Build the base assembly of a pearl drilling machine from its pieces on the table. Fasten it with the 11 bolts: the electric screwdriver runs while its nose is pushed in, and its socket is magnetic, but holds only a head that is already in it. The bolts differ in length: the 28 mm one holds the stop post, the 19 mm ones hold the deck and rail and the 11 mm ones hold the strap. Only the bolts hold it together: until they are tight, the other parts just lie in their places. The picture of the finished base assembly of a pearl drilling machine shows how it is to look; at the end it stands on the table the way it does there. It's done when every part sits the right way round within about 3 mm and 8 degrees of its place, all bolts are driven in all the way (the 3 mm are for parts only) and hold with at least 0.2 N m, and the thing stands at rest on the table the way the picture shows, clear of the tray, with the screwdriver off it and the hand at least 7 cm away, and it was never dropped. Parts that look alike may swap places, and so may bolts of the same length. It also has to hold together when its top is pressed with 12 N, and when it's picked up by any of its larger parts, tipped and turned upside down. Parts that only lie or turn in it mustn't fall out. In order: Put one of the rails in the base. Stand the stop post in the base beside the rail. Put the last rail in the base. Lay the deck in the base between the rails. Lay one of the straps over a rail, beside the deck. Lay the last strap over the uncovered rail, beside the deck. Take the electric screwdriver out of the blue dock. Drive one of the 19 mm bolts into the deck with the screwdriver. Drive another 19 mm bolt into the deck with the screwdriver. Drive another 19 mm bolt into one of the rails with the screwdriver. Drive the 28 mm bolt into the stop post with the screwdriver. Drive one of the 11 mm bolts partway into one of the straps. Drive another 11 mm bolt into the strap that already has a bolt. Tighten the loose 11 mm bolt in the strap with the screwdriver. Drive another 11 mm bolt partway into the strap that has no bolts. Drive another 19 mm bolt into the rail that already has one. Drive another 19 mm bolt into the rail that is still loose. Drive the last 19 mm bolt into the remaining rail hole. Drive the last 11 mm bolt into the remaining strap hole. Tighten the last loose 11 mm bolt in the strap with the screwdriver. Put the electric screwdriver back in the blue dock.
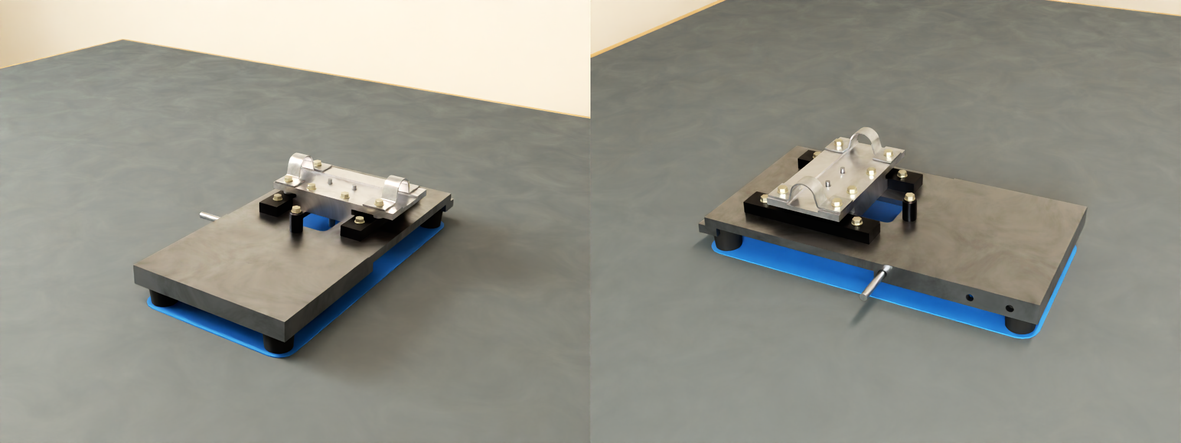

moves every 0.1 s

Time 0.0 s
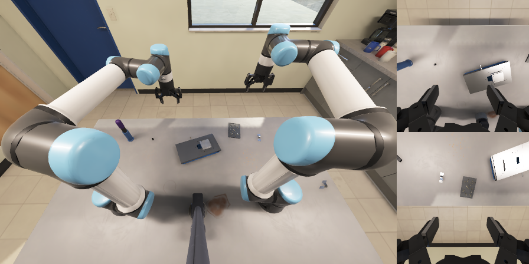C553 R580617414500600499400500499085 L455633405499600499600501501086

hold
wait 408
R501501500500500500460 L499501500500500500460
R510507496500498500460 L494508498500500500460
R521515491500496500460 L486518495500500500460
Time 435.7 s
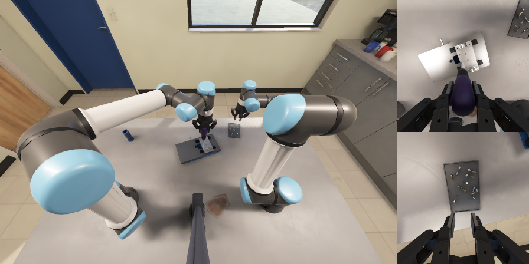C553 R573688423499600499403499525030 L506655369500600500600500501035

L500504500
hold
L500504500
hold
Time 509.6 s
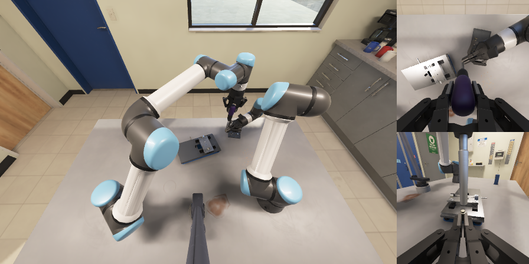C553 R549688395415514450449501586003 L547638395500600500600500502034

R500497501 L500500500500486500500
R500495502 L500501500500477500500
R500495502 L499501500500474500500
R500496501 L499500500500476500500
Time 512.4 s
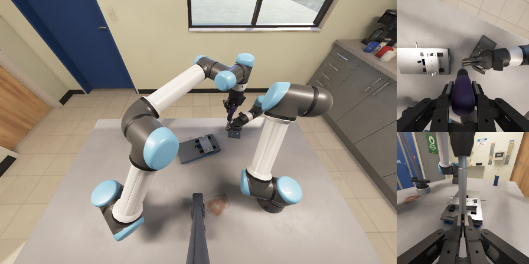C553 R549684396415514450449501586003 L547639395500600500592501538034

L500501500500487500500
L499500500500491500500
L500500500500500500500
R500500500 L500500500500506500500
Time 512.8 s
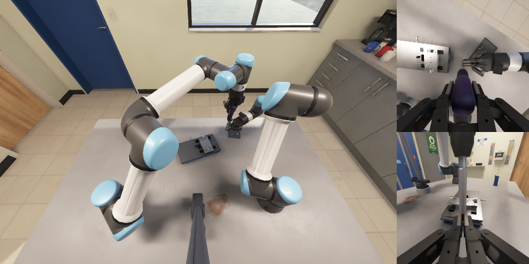C553 R549684396415514450450501586003 L547639395500600500589500545034

L500500500500505500500
L500500500
hold
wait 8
R500500500500500500514
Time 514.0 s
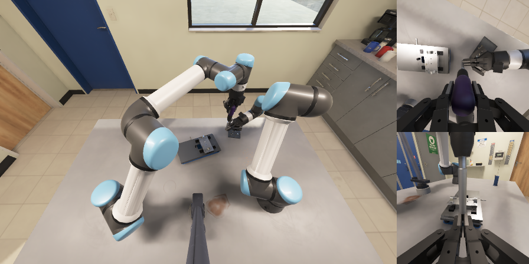C553 R549685396415514450449501586003 L547639395500600500591500542034

R500500500500500500512
hold
hold
hold
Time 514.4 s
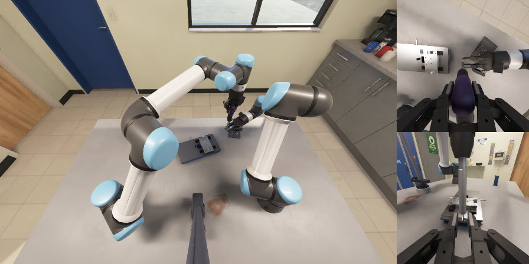C553 R549685396415514450449501586018 L547639395500600500591500542034

hold
hold
hold
hold
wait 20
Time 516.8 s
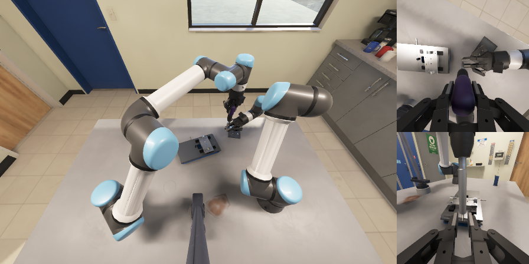C553 R549685396415514450449501586018 L547639395500600500591500542034

hold
hold
hold
hold
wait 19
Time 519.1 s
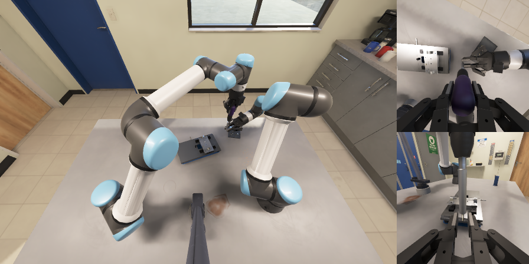C553 R549685396415514450449501586018 L547639395500600500591500542034

R501500501505499501500
R503501502515496503500
R506501503524493504500
R508501504530491505500
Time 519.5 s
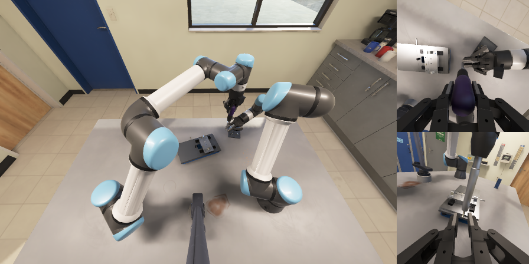C553 R551685397417523449444476579018 L547639395500600500591500542034

R508501504533489506500 L495500498500502500500
R508502504532487506500 L483501493500505500500
R508501505532486506500 L472501489501508500500
R509501505531484506500 L463502485501510500500
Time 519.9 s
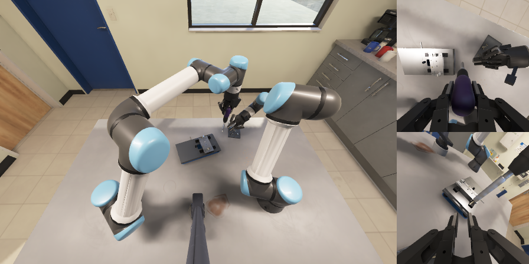C553 R555686399424541449436438545018 L539640392500600500594500534034

R509501505531482505500 L458503482500511500500
R508502505530481505500 L456503483500511500500
R508502504529481505491 L456502483500512500500
R508503503528479505500 L456502483500512500500
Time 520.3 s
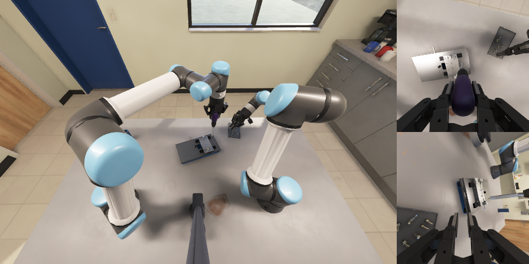C553 R559687401435558451437423493008 L519642384501600501599499516034

R507504502527477505500 L457503483500511501500
R507506501526476504500 L459506483500510501500
R506507500525475504500 L468509487500508501500
R506508499524474504500 L482514492500505500500
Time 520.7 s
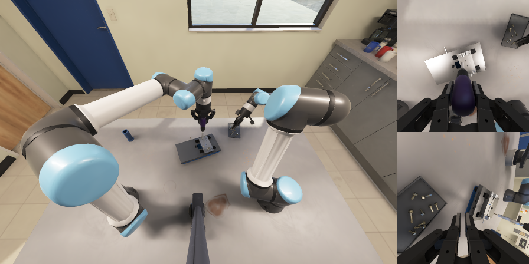C553 R562690401448572454456431443008 L503646378501600501600499503034

R506509500523473503500 L494514497500502501500
R506508499522472502500 L499506500
R506508499521471502500 L500500500500500500500
R506508499519470502500
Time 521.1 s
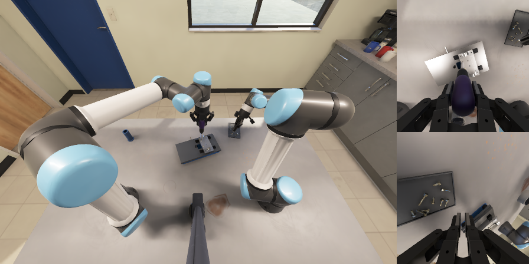C553 R564693401463584460491454412008 L503649377501600501600499501034

R505508499518469501500
R506508500517468500500 L500499500
R506508500515468500500
R506508499513467499500
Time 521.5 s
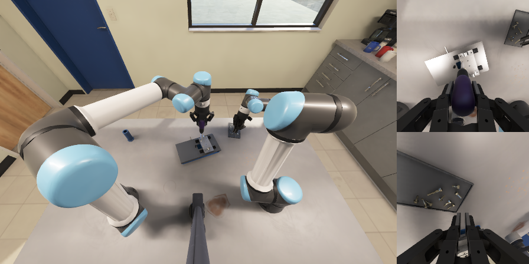C553 R567697401479592467537476410008 L503649377501600501600499501034

R506508499512467498500
R506508499511466498500
R505510500509471498500
R503515499506480498500
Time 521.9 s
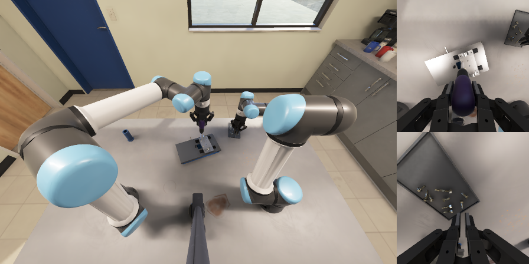C553 R570701401495597476574487434008 L503649377501600501600499501034

R502515499503489499500
R500509499
hold
R500500500
hold
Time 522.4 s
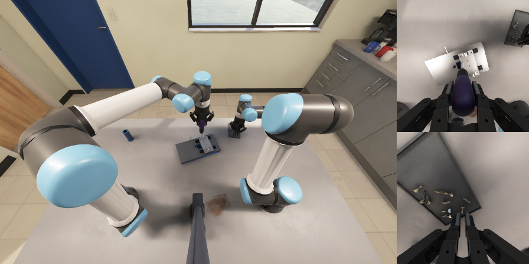C553 R570705400497597477578488438008 L503649377501600501600499501034

hold
hold
hold
hold
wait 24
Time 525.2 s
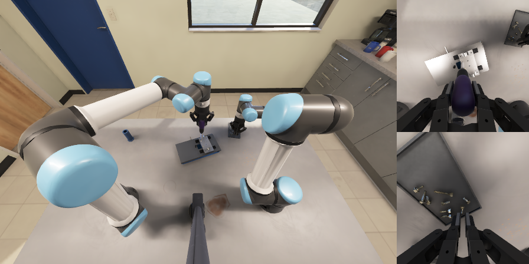C553 R570705400497597477578488438008 L503649377501600501600499501034

hold
hold
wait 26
R500503500 L500500500
R499507500
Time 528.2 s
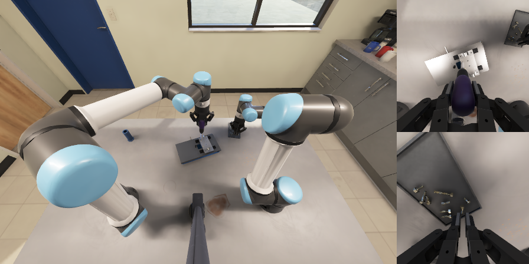C553 R570705400497597477578488438008 L503649377501600501600499501034

R499507499 L500501500
R500505499 L500501499
R500504500 L500501499
R500503500 L500501500
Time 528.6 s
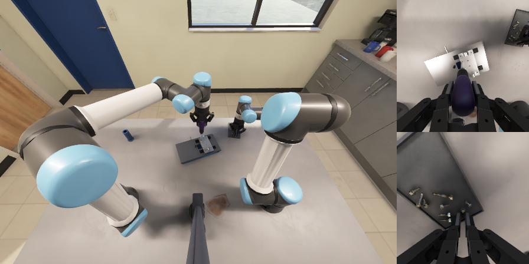C553 R570708400497597477578488438008 L503650377501600501600499501034

L500501500
R500500501 L500501500
R500500501502500499500 L500501500
R500501500505500499500 L500501500
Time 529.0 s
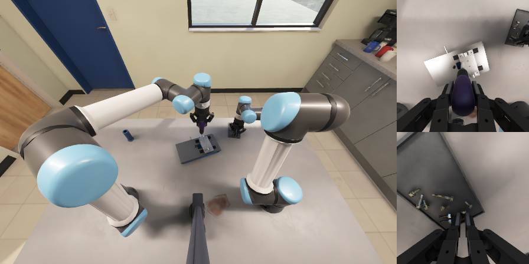C553 R570708400497598478578488438008 L503650377501600501600499501034

R500501500508500499500 L500501500
R500501501509500499500
R500501501509501499500 L500501500
R501501501509501499500 L500501500
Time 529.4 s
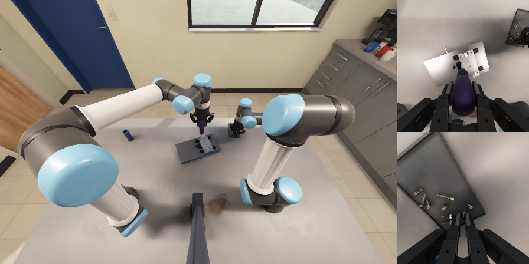C553 R570708401499600490577495436008 L503651377501600501600499501034

R501501501507500499500 L500501500
R500500500505500499500 L499501500
R499500500
R499502499501500500500
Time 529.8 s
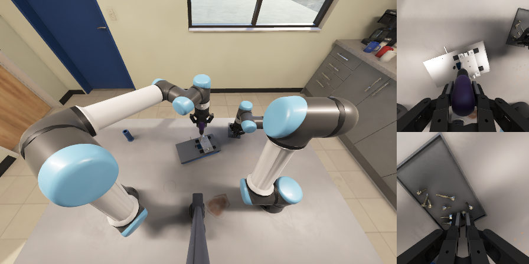C553 R570709401500600498577499436008 L502652377501600501600499501034

R500502499501500500500
R500501499
hold
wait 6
L500500500
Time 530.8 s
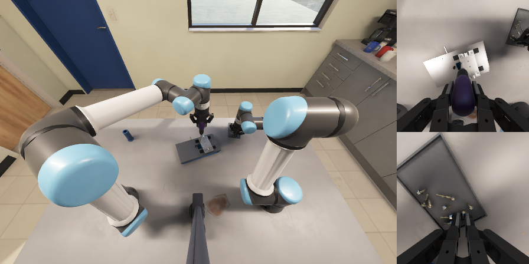C553 R570709401500600500577500436008 L502652377501600501600499501034

R500500500 L501502500
L501504500
L500505500
L500505500
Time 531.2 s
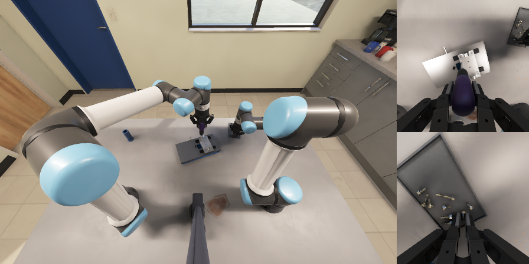C553 R570709401500600499577500436008 L503654377501600501600499501034

L500505500
R500500500500500500492 L500505499
L500506499
L500506500
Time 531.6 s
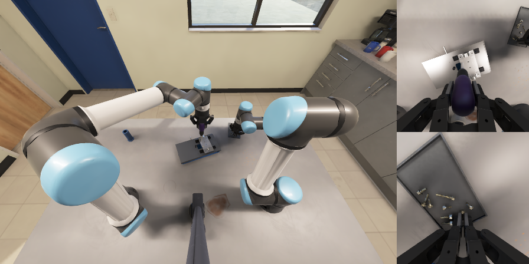C553 R570709401500600499577500436003 L503655377501600501600499501034

L500505500
hold
hold
L500505500
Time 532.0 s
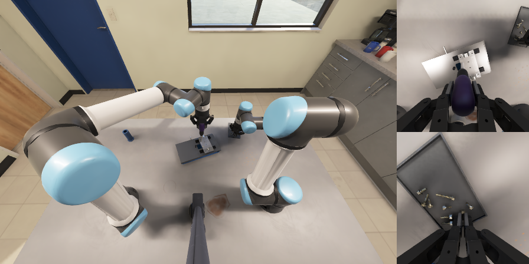C553 R570709401500600499577500436003 L503655377501600501600499502034

hold
hold
hold
L500505499
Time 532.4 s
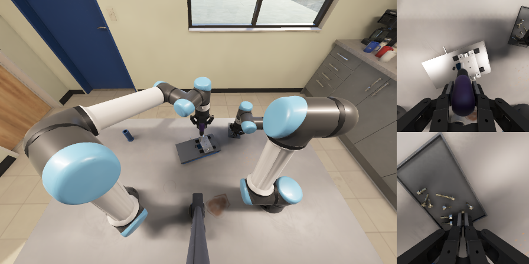C553 R570709401500600499577500436003 L503655377501600500600499502034

hold
hold
hold
hold
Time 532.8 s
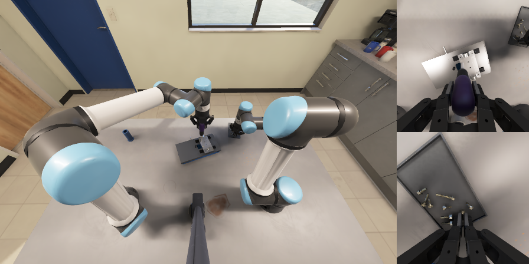C553 R570709401500600499577500436003 L503655377501600501600499502034

hold
hold
L500505499
hold
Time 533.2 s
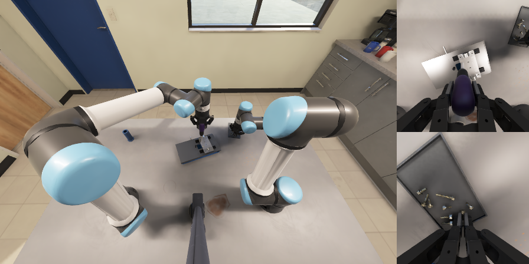C553 R570709401500600499577500436003 L503656377500600501600500502034

hold
L500505500
hold
hold
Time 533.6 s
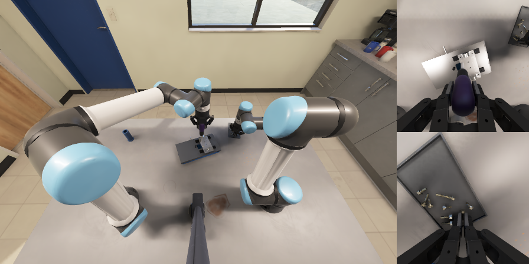C553 R570709401500600499577500436003 L503656377500600501600500502034

hold
hold
hold
hold
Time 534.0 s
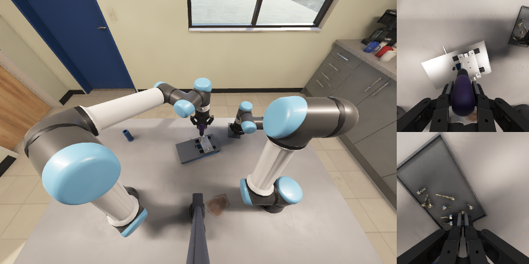C553 R570709401500600499577500436003 L503656377500600501600500502034

L500505500
hold
hold
hold
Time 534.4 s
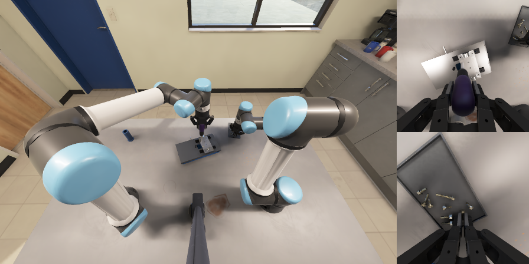C553 R570709401500600499577500436003 L503656377500600501600500502034

hold
hold
hold
hold
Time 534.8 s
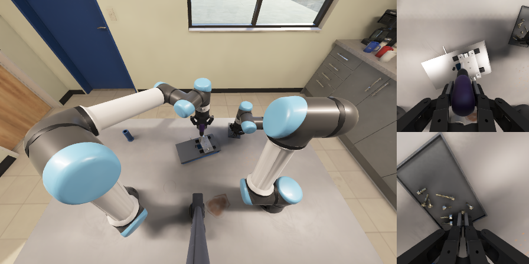C553 R570709401500600499577500436003 L503656377500600501600500502034

L500505500
hold
hold
hold
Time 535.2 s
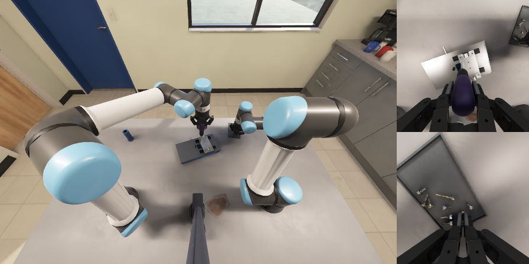C553 R570709401500600499577500436003 L503656377500600501600499502034

hold
L500504499
hold
hold
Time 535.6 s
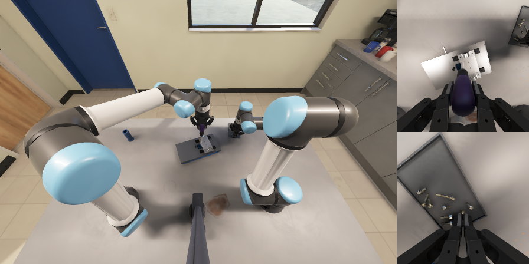C553 R570709401500600499577500436003 L503657377500600501600499502034

hold
hold
L500504500
hold
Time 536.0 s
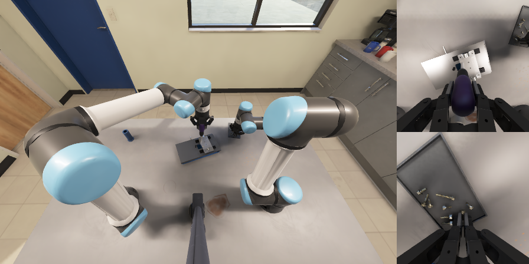C553 R570709401500600499577500436003 L503657377501600501600499502034

hold
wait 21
R500500500500501500500
R500498500498508503500 L500500499
R499497500496517506500 L500494499
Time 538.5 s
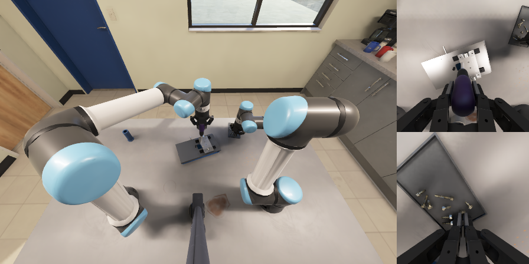C553 R570708401497600498571500430003 L503656377501600501600499502034

R499495499493525508500 L501487500
R499494499491529509500 L502479501
R500494500489530509500 L515475506
R500495500487531508500 L531478513
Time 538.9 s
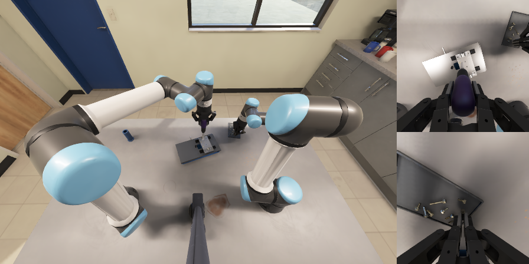C553 R569706400481598488534495406003 L508647379501600501600499502034

R499495499486531507500 L542482517499500501500
R499494499485530507500 L546485518
R499494499484530506500 L548488519
R499494500483529505500 L548488519
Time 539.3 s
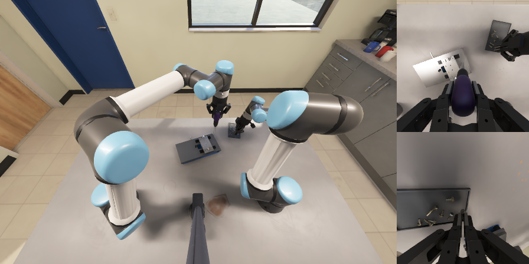C553 R569703400465591479490474404003 L528641387500600500600500502034

R498494500481528504500 L547488519
R498494500479528504500 L546488519
R498495501479527503500 L536493516500500500500
R497495501478526503500 L526498511
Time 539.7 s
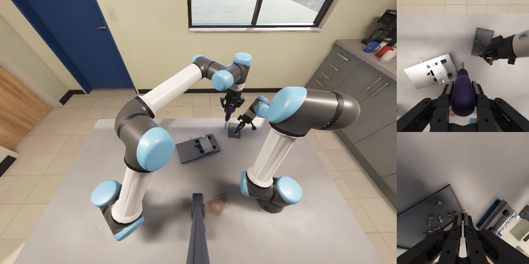C553 R567700400450581470455446429003 L545637394500600500600500502034

R496495502477525502500 L514501506
R497495502476524501500 L505500502
R497495501474523501500
R497494501474521501500
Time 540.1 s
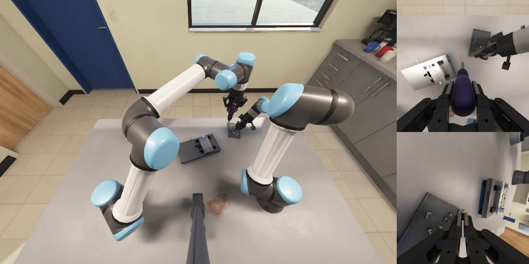C553 R566698401437568462437427474003 L548638395500600500600500502034

R497494501473520499500
R497495501472520499500
R497495502471519499500
R497494502471516498500
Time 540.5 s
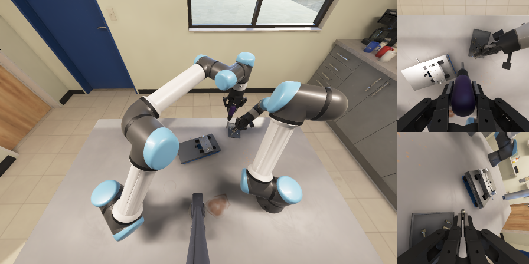C553 R565695402426552457435429526003 L548638395500600500600500502034

R497494501470515497500
R497495501469514497500
R497495501469513498500
R497494501468511497500
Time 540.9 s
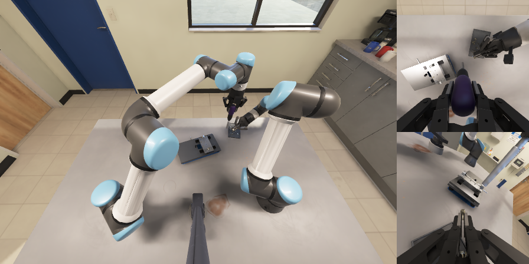C553 R563693402419534452441455567003 L548638395500600500600500502034

R496494501468510496500
R494494499467508496500
R483494493471506497500
R471494486478504498500
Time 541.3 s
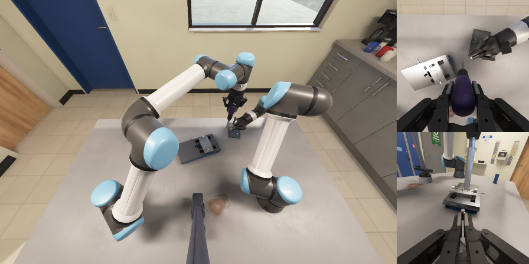C553 R557690400415517450448494585003 L548638395500600500600500502034

R470496484488502499500
R478498486496501500500
R487499491
R496499497
